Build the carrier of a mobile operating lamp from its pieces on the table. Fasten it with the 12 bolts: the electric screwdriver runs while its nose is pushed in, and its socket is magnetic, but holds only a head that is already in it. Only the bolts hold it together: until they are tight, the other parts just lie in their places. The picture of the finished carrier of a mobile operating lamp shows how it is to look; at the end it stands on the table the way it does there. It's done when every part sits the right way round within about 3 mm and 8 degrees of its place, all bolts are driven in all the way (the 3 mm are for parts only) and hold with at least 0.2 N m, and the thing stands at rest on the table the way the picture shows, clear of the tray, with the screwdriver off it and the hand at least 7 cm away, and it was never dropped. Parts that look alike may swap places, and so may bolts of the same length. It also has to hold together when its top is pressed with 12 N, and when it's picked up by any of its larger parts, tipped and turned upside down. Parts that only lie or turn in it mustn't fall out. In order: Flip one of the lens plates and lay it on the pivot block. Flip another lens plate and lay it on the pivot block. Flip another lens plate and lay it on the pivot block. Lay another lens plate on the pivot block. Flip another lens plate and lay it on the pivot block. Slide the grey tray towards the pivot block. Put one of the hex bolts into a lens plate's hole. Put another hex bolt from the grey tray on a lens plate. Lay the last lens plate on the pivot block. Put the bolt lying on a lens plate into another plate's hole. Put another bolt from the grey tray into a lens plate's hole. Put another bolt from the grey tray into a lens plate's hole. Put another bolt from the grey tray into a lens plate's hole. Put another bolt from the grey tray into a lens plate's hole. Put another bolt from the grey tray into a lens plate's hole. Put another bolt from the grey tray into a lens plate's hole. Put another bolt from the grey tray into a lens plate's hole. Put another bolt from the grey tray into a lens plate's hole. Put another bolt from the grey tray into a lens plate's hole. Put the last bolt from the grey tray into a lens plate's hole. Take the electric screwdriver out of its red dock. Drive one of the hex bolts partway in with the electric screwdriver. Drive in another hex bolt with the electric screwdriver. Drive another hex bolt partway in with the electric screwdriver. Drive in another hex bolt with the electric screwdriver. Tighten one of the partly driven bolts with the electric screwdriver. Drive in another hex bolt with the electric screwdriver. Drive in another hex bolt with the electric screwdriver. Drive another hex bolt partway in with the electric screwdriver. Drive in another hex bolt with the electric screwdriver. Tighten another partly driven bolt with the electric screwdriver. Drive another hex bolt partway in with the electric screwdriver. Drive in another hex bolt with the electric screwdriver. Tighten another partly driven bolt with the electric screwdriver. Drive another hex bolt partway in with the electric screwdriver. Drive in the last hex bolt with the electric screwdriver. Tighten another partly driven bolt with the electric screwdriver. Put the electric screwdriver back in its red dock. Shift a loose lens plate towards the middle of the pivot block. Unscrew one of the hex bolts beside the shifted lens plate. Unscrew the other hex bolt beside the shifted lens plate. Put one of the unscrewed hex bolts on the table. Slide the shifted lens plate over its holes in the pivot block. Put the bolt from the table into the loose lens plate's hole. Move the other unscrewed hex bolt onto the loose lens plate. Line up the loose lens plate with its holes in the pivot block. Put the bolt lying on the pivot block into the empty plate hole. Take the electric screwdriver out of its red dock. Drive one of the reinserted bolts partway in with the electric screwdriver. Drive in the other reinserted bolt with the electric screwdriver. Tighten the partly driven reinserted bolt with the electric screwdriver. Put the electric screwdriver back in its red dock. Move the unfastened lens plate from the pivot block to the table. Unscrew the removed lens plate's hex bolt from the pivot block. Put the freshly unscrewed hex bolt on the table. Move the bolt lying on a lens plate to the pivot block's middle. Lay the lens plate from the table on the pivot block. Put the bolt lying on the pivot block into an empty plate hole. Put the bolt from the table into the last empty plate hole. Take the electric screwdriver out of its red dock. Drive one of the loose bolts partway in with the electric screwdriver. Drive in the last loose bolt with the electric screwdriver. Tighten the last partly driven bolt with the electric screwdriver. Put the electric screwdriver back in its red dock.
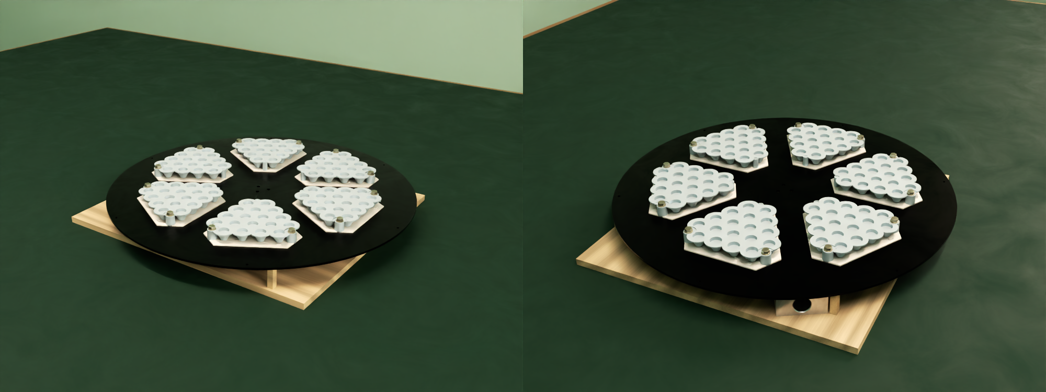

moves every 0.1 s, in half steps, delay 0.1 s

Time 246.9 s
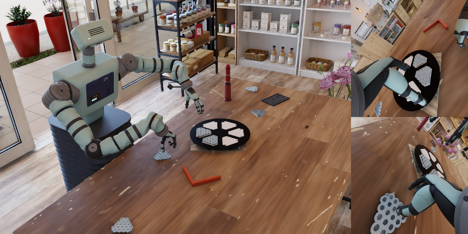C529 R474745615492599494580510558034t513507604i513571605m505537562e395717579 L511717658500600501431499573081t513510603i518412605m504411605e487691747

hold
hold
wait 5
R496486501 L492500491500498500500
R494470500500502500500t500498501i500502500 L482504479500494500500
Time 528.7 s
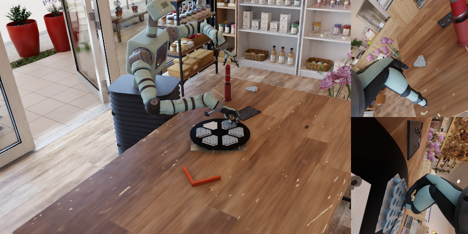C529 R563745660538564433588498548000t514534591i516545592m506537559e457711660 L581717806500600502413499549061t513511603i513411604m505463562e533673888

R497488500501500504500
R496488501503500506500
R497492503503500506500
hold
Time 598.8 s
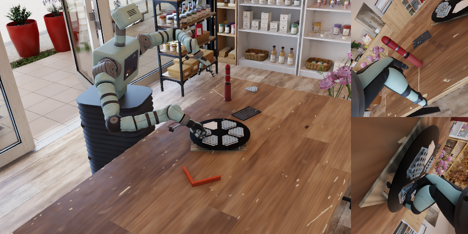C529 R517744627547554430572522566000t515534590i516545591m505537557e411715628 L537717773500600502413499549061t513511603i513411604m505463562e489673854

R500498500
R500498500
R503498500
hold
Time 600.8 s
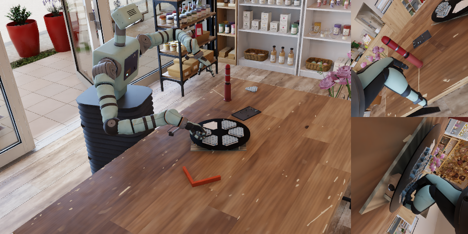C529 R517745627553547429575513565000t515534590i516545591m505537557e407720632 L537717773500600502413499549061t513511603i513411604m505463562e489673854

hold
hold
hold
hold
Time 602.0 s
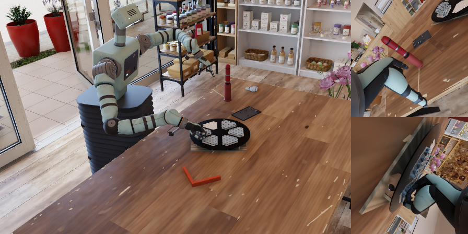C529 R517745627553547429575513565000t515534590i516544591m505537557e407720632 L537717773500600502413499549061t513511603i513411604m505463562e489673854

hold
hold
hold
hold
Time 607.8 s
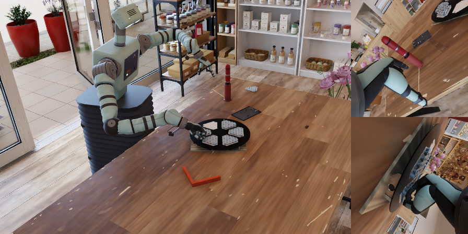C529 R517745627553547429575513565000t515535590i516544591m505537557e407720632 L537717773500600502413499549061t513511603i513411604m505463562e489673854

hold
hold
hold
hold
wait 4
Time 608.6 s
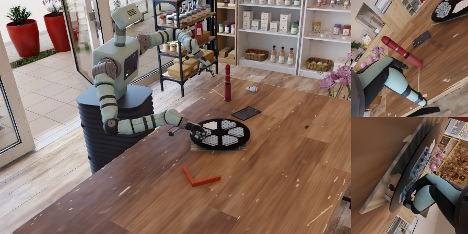C529 R517745627553547429575513565000t515535590i516544591m505537557e407720632 L537717773500600502413499549061t513511603i513411604m505463562e489673854

hold
hold
hold
hold
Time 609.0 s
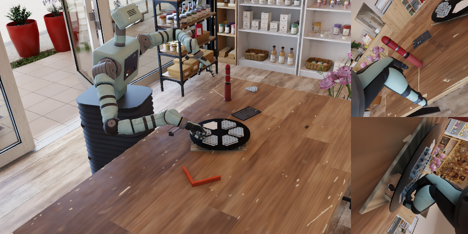C529 R517745627553547429575513565000t515535590i516544591m505537557e407720632 L537717773500600502413499549061t513511603i513411604m505463562e489673854

hold
hold
hold
hold
hold
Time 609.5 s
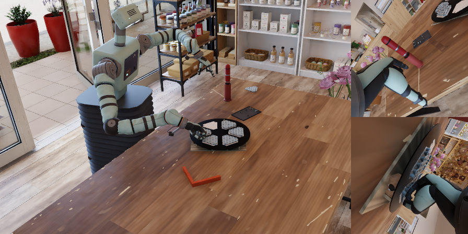C529 R517745627553547429575513565000t515535590i516544591m505537557e407720632 L537717773500600502413499549061t513511603i513411604m505463562e489673854

hold
hold
hold
hold
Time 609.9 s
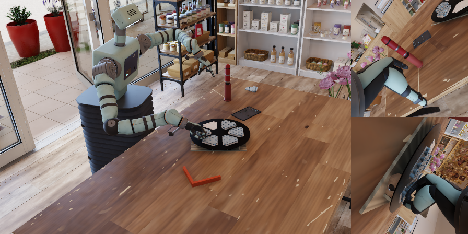C529 R517745627553547429575513565000t515535590i516544591m505537557e407720632 L537717773500600502413499549061t513511603i513411604m505463562e489673854

hold
hold
hold
hold
hold
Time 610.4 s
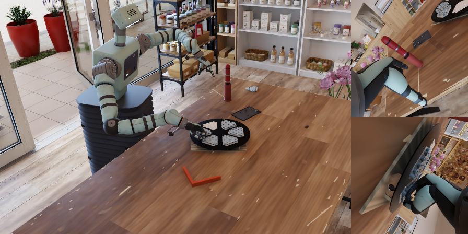C529 R517745627553547429575513565000t515535590i516544591m505537557e407720632 L537717773500600502413499549061t513511603i513411604m505463562e489673854

hold
hold
hold
hold
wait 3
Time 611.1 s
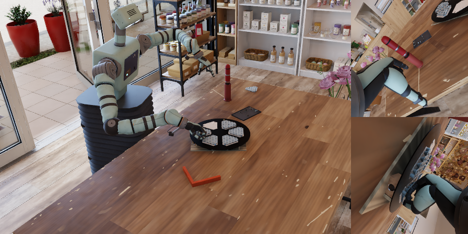C529 R517745627553547429575513565000t515535590i516544591m505537557e407720632 L537717773500600502413499549061t513511603i513411604m505463562e489673854

hold
hold
hold
hold
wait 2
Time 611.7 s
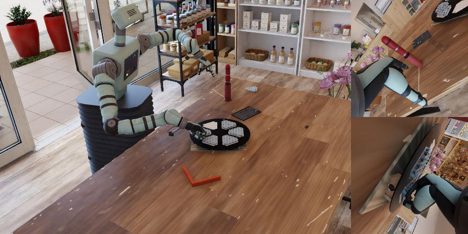C529 R517745627553547429575513565000t515535590i516544591m505537557e407720632 L537717773500600502413499549061t513511603i513411604m505463562e489673854

hold
R500496500
hold
hold
hold
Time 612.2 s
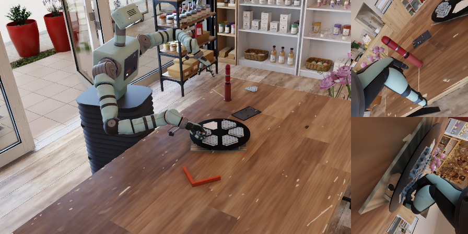C529 R518745627553547429575513565000t515535590i516544591m505537557e407720632 L537717773500600502413499549061t513511603i513411604m505463562e489673854

hold
hold
hold
hold
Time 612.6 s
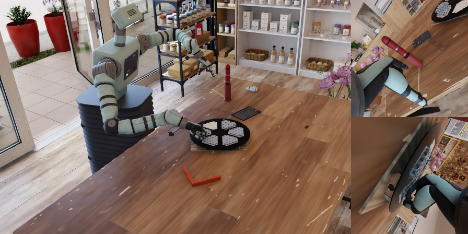C529 R517745627553547429575513565000t515535590i516544591m505537557e407720632 L537717773500600502413499549061t513511603i513411604m505463562e489673854

hold
hold
hold
hold
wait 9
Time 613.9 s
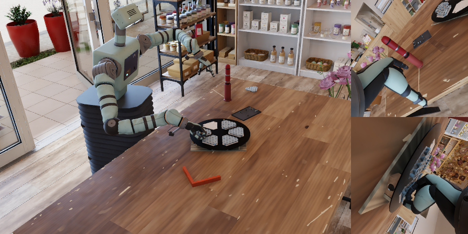C529 R518745627553547429575513565000t515535590i516544591m505537557e407720632 L537717773500600502413499549061t513511603i513411604m505463562e489673854

hold
hold
hold
hold
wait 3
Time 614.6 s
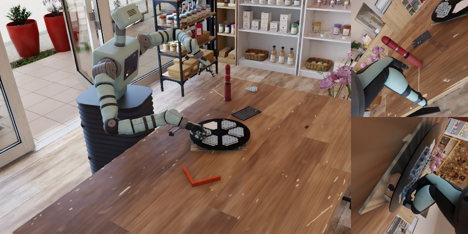C529 R518745627553547429575513565000t515535590i516544591m505537557e407720632 L537717773500600502413499549061t513511603i513411604m505463562e489673854

hold
hold
hold
hold
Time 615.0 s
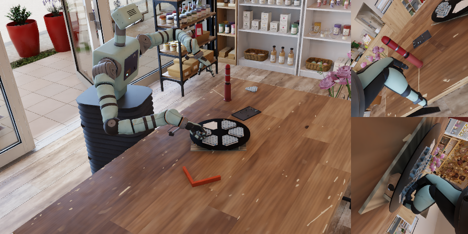C529 R518745627553547429575513565000t515535590i516544591m505537557e407720632 L537717773500600502413499549061t513511603i513411604m505463562e489673854

hold
hold
hold
hold
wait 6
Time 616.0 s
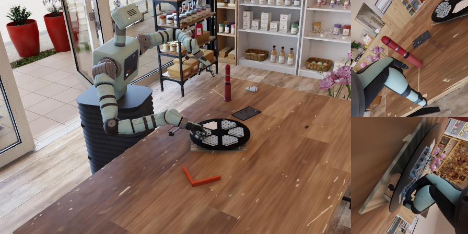C529 R518745627553547429575513565000t515535590i516544591m505537557e407720632 L537717773500600502413499549061t513511603i513411604m505463562e489673854

hold
hold
hold
hold
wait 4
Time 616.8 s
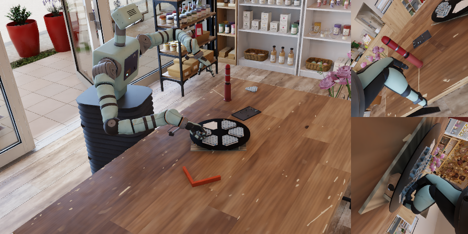C529 R518745627553547429575513565000t515535590i516544591m505537557e407720632 L537717773500600502413499549061t513511603i513411604m505463562e489673854

hold
hold
hold
hold
hold
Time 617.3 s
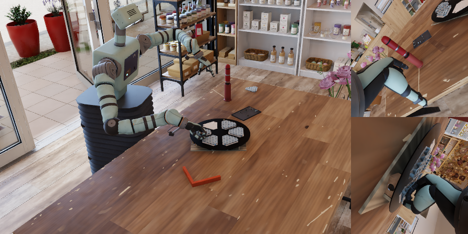C529 R518745627553547429575513565000t515535590i516544591m505537557e407720632 L537717773500600502413499549061t513511603i513411604m505463562e489673854

hold
hold
hold
hold
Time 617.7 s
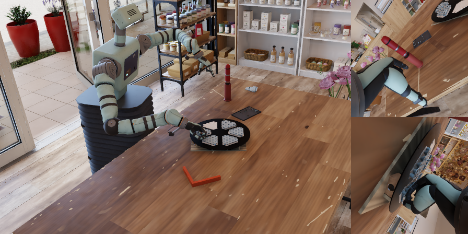C529 R518745627553547429575513565000t515535590i516544591m505537557e407720632 L537717773500600502413499549061t513511603i513411604m505463562e489673854

hold
hold
hold
hold
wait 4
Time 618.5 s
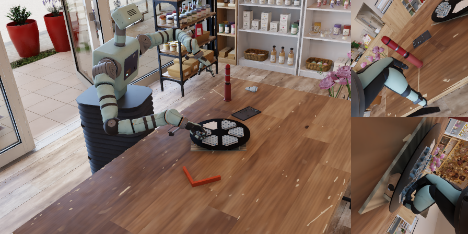C529 R518745627553547429575513565000t515535590i516544591m505537557e407720632 L537717773500600502413499549061t513511603i513411604m505463562e489673854

hold
hold
hold
hold
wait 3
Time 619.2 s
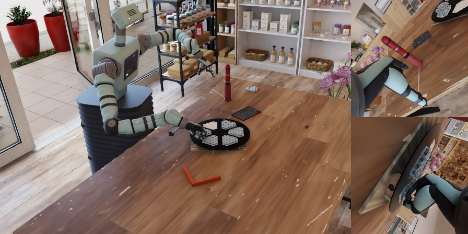C529 R518745627553547429575513565000t515535590i516544591m505537557e407720632 L537717773500600502413499549061t513511603i513411604m505463562e489673854

hold
hold
hold
hold
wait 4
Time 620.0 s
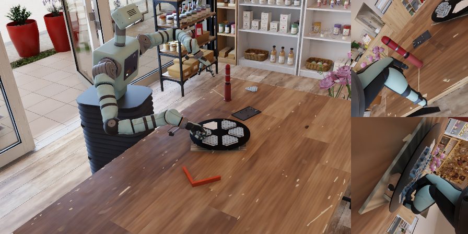C529 R518745627553547429575513565000t515535590i516544591m505537557e407720632 L537717773500600502413499549061t513511603i513411604m505463562e489673854

hold
hold
hold
hold
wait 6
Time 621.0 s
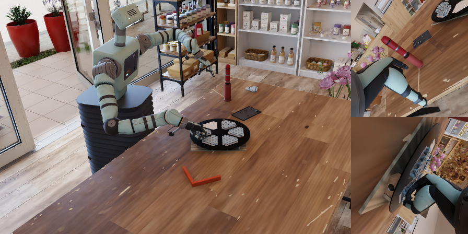C529 R518745627553547429575513565000t515535590i516544591m505537557e407720632 L537717773500600502413499549061t513511603i513411604m505463562e489673854

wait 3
R499494501
R500492500
R499490499501500501500
R499490499501500507500
R500490500503500511500
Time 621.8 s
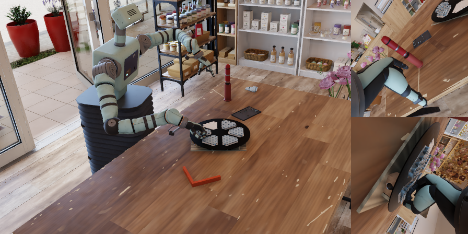C529 R518744627552548430575513565000t515535590i516544591m505537557e408718631 L537717773500600502413499549061t513511603i513411604m505463562e489673854

R501490501504500513500
R501490501504500516500
R500490500504500513500
R497494500503500509500
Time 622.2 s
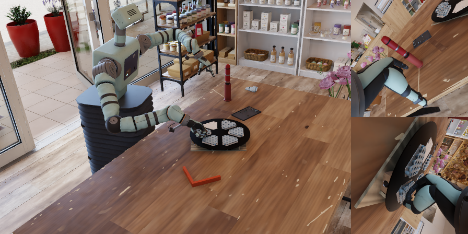C529 R518742627547555431573520565000t515535589i516544591m505537557e412714628 L537717773500600502413499548061t513511603i513411604m505463562e489673854

hold
hold
hold
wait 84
R499496501500498500500
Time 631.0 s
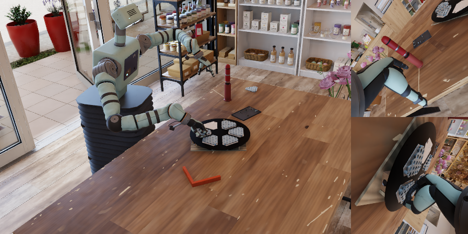C529 R518742627546556431573521565000t515535589i516544591m505537557e412713628 L537717773500600502413499549061t513511603i513411604m505463562e489673854

R500496500501496499500
R499498499506492497500
R496500499507490496500
R497498500506488494500
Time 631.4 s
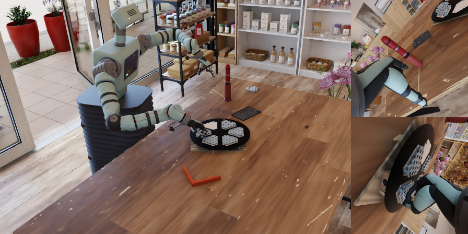C529 R518742626550558436569518570000t515535589i516544591m505537557e411712626 L537717773500600502413499549061t513511603i513411604m505463562e489673854

R497498500506486494500
R496498499507486496500
R496498499507488496500
R496496499509488494500
